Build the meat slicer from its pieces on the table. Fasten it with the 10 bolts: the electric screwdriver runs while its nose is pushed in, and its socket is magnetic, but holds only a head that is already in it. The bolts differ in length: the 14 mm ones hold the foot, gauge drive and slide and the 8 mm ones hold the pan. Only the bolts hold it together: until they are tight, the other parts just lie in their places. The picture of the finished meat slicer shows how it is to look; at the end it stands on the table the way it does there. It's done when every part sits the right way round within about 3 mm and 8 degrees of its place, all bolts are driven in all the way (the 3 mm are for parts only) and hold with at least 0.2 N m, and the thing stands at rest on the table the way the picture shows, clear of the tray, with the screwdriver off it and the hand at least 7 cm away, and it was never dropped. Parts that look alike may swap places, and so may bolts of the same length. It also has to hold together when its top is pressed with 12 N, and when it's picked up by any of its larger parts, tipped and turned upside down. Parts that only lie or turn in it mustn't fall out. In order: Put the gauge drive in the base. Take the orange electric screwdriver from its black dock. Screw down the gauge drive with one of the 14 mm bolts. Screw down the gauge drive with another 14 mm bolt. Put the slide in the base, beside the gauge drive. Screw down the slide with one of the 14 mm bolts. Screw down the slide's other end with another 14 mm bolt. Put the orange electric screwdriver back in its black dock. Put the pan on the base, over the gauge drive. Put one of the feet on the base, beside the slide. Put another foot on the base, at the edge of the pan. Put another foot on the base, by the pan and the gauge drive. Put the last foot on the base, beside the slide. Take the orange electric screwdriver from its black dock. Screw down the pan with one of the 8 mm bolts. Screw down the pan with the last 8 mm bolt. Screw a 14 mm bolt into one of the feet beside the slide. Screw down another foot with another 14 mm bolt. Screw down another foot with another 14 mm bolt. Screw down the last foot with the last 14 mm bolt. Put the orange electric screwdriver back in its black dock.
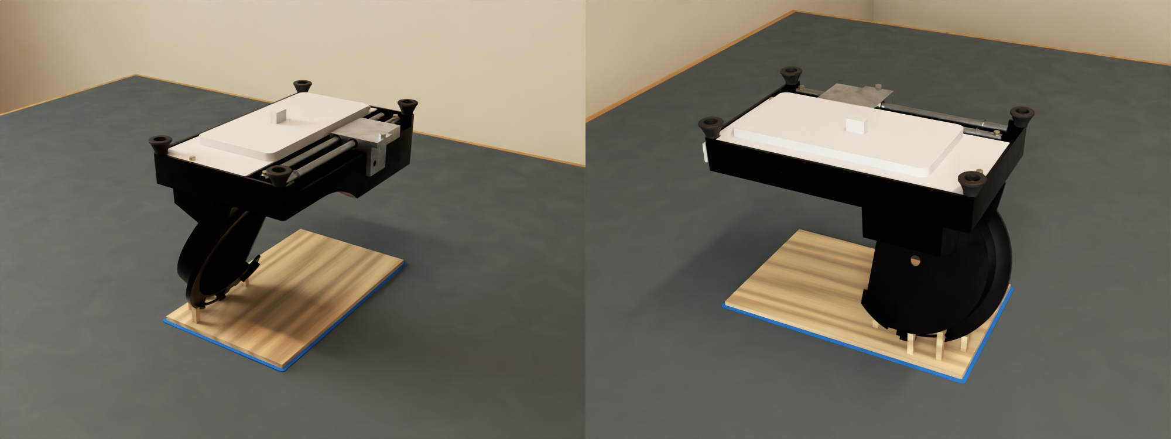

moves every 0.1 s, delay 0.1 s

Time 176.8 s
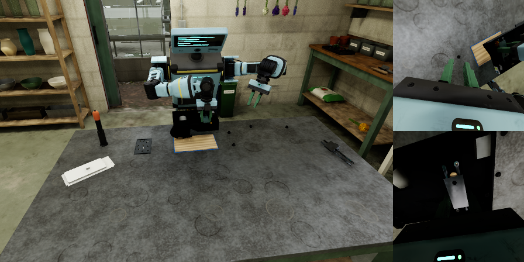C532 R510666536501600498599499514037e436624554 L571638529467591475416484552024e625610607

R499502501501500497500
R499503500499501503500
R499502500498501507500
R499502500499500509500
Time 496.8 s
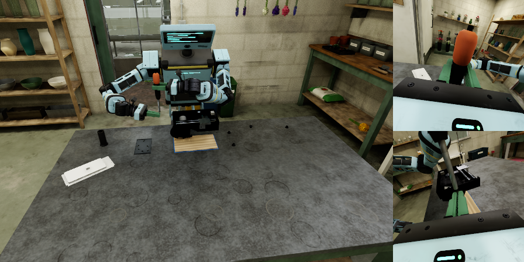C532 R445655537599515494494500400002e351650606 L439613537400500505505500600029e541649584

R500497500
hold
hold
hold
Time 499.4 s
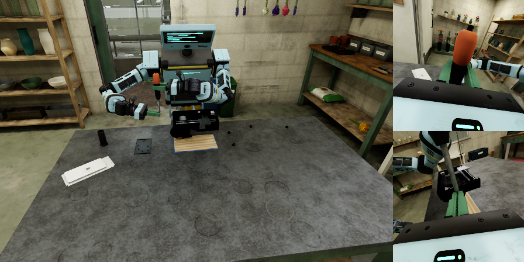C532 R445655537599515494494500400002e350650606 L439613537400500505505500600029e541649584

hold
hold
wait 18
R500498500
R500497500
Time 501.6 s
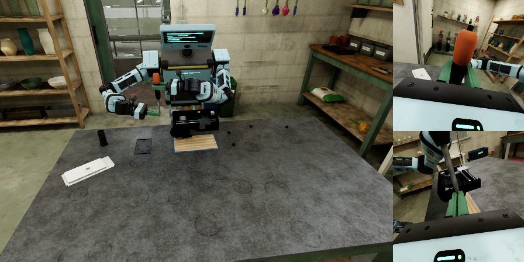C532 R445654537599515494494500400002e350650606 L439613537400500505505500600029e541649584

R500496500
R500495500
R500495500
hold
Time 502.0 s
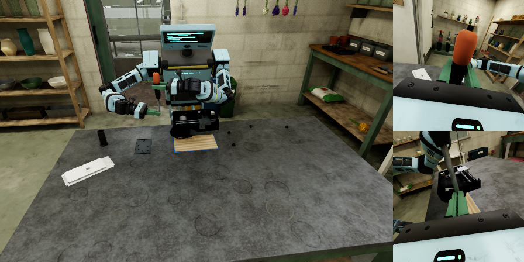C532 R445653537599516494494500400002e350649606 L439612537400500505505500600029e541648584

hold
hold
hold
hold
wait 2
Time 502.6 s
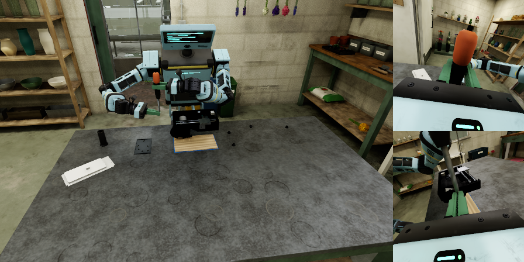C532 R445653537599516494494500400001e350649606 L439612537400500505505500600029e541648584

hold
hold
hold
R501497500
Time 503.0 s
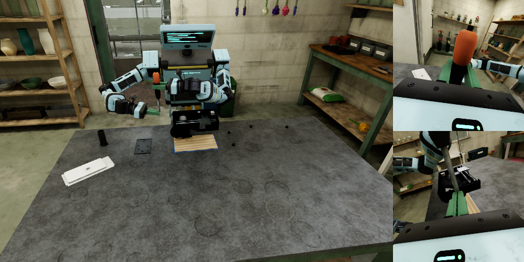C532 R445653537599516494494500400001e350649606 L439612538400500505505500600029e541648584

hold
hold
R500498501
hold
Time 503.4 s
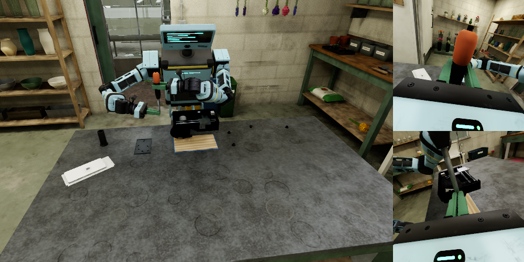C532 R445653537599516494494500400002e350649606 L439612537400500505505500600029e541648584

hold
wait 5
R501499500
R501501500
R501503500500500500515
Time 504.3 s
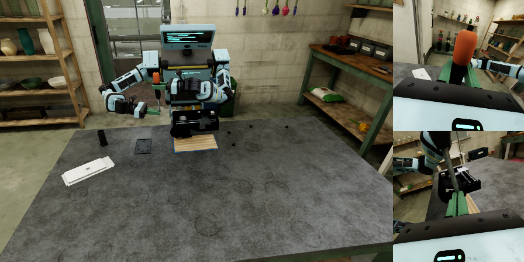C532 R445653537599516494494500400002e350649606 L439612538400500505505500600029e541648584

R500503500500500500510
R500503500
R500504500
R499503501
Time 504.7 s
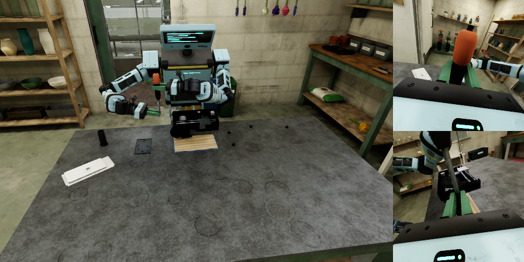C532 R445654537599516494494500400012e350650606 L439613537400500505505500600029e541649584

R497504501
R494505501
R490506501
R489505501
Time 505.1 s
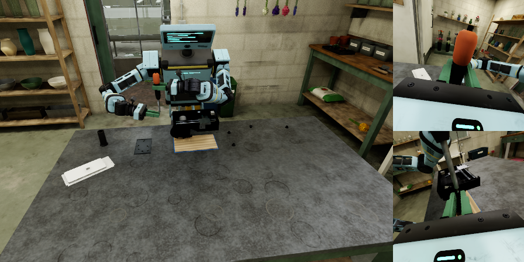C532 R443656537599516494494500400012e350650607 L439613537400500505505500600029e541649584

R490503501
R494502500
hold
hold
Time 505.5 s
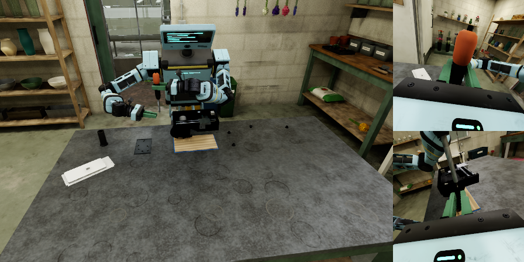C532 R440657538599516494494500400012e349650609 L439613537400500505505500600029e541649584

hold
hold
hold
hold
hold
